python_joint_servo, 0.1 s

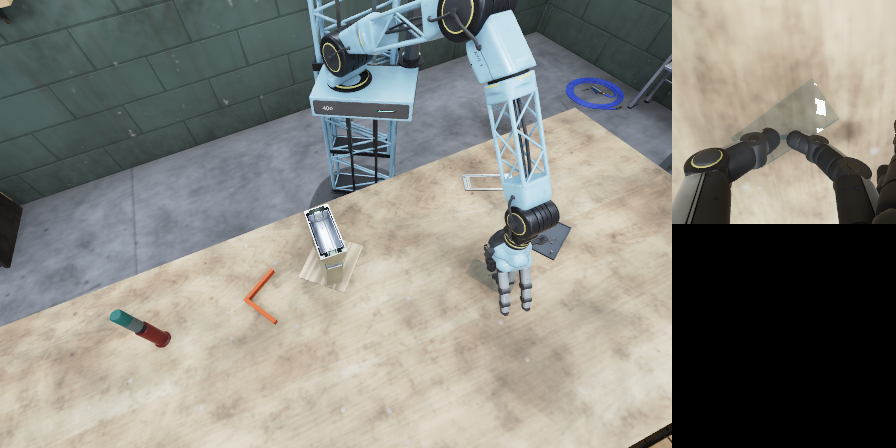R joints -51 56 -10 85 13 39 12, 603 532 41, 0 0 -100, 92 39 0, 7, tips 0 -17 174, 30 120 161, 0 13 176, -30 119 161. Torso joints 527. Base. Camera 1110 251 970, -53 -20 -82, -21 97 -10
arm.servo_j([-0.896, 0.984, -0.182, 1.491, 0.234, 0.686, 0.215])
arm.gripper.move(0.007)
arm.move_thumb(0.000, -0.017, 0.174)
arm.move_index(0.030, 0.120, 0.161)
arm.move_middle(0.000, 0.013, 0.176)
arm.move_ring(-0.030, 0.119, 0.161)
torso.move(0.527)
base.move(0.000, 0.000, 0.000)

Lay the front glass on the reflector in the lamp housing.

arm.servo_j([-0.894, 0.994, -0.180, 1.487, 0.234, 0.679, 0.215])
arm.gripper.move(0.017)
arm.move_thumb(0.000, -0.021, 0.176)
arm.move_index(0.030, 0.125, 0.157)
arm.move_middle(0.000, 0.019, 0.178)
arm.move_ring(-0.030, 0.125, 0.157)
